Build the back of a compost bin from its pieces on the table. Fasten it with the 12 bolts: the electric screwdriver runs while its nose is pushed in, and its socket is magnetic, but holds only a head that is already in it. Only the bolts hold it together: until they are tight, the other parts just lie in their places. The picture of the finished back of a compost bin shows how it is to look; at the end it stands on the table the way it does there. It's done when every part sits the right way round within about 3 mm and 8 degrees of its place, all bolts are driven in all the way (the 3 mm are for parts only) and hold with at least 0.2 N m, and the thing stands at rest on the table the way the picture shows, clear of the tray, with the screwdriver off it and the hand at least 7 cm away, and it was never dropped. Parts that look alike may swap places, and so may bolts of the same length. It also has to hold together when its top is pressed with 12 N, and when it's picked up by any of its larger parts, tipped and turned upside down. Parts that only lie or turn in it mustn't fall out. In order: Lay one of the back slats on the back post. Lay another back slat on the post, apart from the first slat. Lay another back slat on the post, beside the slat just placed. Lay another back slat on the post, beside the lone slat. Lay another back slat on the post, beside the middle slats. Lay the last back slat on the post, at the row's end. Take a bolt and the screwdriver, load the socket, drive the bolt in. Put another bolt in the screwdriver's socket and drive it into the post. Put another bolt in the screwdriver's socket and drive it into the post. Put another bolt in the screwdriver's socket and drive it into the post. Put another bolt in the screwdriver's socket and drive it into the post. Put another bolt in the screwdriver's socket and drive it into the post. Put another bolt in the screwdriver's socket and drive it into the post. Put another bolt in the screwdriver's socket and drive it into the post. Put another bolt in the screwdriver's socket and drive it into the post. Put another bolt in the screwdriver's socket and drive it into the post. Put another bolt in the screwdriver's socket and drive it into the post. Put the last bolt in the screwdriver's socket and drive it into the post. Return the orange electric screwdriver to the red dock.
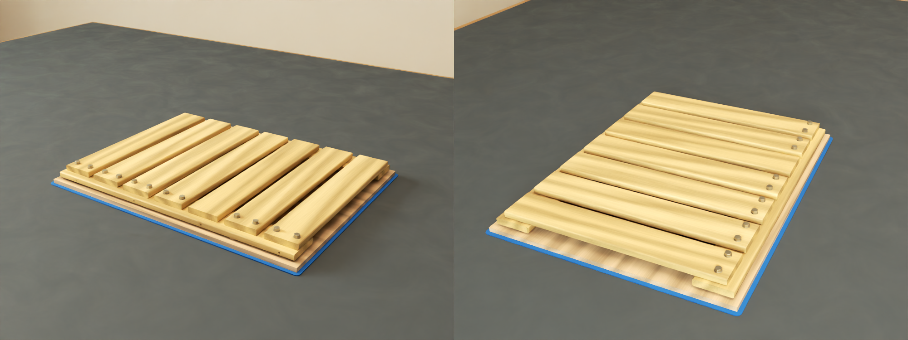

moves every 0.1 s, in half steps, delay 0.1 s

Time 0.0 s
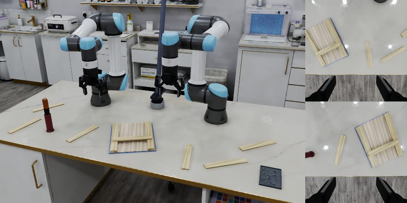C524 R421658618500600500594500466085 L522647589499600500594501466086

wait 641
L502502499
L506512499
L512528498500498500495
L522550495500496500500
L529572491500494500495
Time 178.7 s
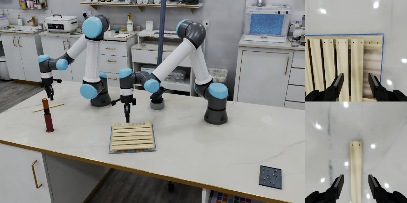C524 R317711734500600500558500419056 L462711649501599486491514599057

R500512500500500500495
R500524500
R499534498
R500540500
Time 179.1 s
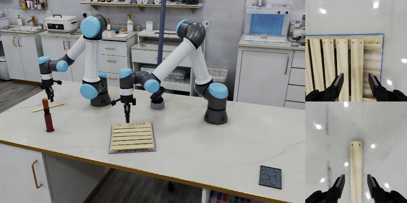C524 R317716734500600500558500419051 L462711649501599486491514599057

R500540500500498500493
R500534500
R501526502
R501516502
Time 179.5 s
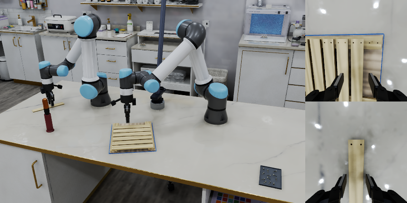C524 R317723734500600500559500419044 L462711649501599486491514599057

R500508500
R500504500
R500502500498500501504
hold
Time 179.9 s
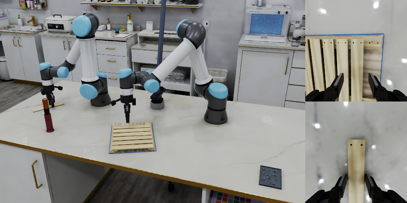C524 R317724734500600500559500419049 L462711649501599486491514599057

R500498500500500500495
R500500500
hold
hold
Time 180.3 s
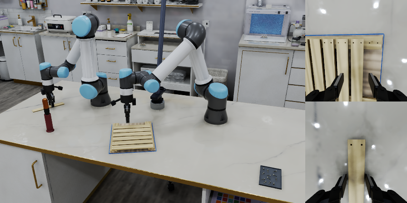C524 R317724734500600500559500419044 L462711649501599486491514599057

R500500500500500500495
hold
R500500500500500500492
hold
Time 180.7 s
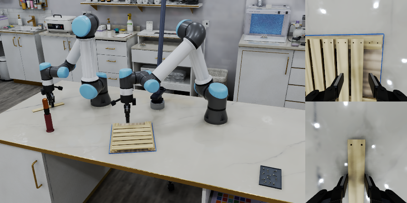C524 R317724734500600500559500419036 L462711649501599486491514599057

hold
hold
R500500500501500502493
R500500500501500502504
R500500500500500500500
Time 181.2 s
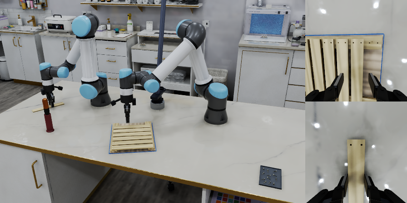C524 R317724734499600500559500419036 L462711649501599486491514599057

hold
hold
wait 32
R500498500 L503500498
R500490500 L512500493499504498500
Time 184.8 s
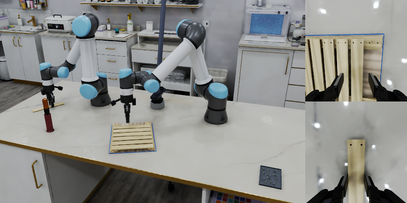C524 R317724734500600500559500419036 L462711648501599486491514599057

R500478500 L527500483501508497500
R501462497 L547500469503514496500
R506454494500496500500 L564500458503520496494
R522456486500488500500 L575498449503524494500
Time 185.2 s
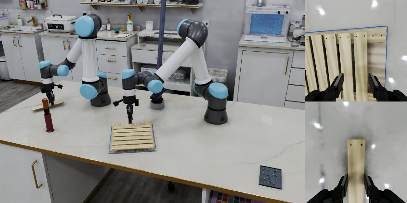C524 R317718734499600500559500419036 L470711644502599487500513599057

R539462471500478500500 L584498444503524494500
R554476454501468502500 L585500446503524494500
R570486441501460502500 L586500445502526492495
R579490436501454502500 L586500445503526494500
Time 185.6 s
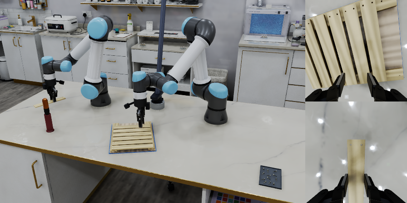C524 R327712726498600500574502432036 L488711632503599489519510598046

R582490434500452500500 L587500447503526494500
R582492429500452500500 L592502447503526494500
R581494428500452500500 L593502446503526494495
R579494429498452501500 L591500445504526495500
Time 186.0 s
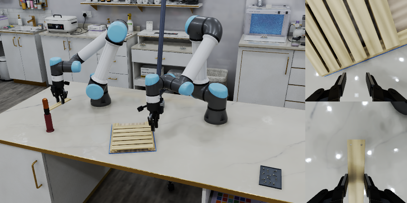C524 R345710711496600500593504463036 L508711620504600491539507592041

R580492430498452501500 L589500446504526495500
R583494431498452501500 L589500446504526495500
R585496430498452501500 L591502445504526495495
R581494428498452501500 L586502445503526496500
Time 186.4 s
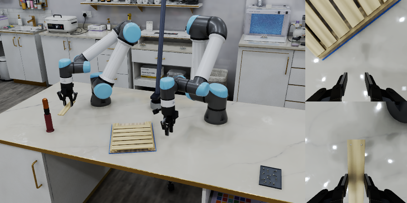C524 R363708696494600499600506499036 L528711608504600494557503582036

R581492428498452501500 L585500444503526496500
R585494435497452499500 L587500443503526496500
R590496443496452500500 L589500442503526496494
R595500457496452500500 L587500443503526496500
